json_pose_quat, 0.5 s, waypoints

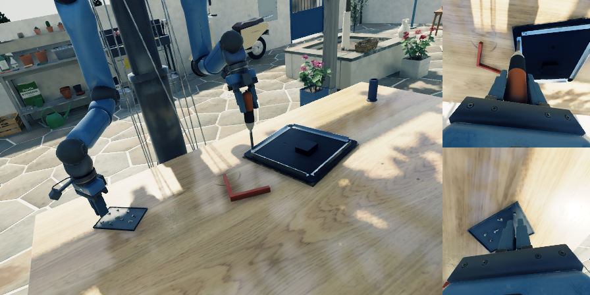R 375 -370 803, -1 0 -100, -87 -49 1, 9. L 405 198 977, 30 -1 -95, 6 100 0, 39. Base. Camera 1183 -272 1342, -80 35 -49, 47 87 -16
{"right": {"position": [0.375, -0.370, 0.803], "rotation": [0.005, 0.864, -0.504, -0.004], "gripper": 0.009}, "left": {"position": [0.405, 0.198, 0.977], "rotation": [0.152, 0.027, 0.988, -0.002], "gripper": 0.039}, "base": [0.000, 0.000, 0.000]}

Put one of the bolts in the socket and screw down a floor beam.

{"right": {"position": [0.375, -0.370, 0.795], "rotation": [0.004, 0.854, -0.521, -0.004]}, "left": {"position": [0.404, 0.201, 0.975], "gripper": 0.029}}
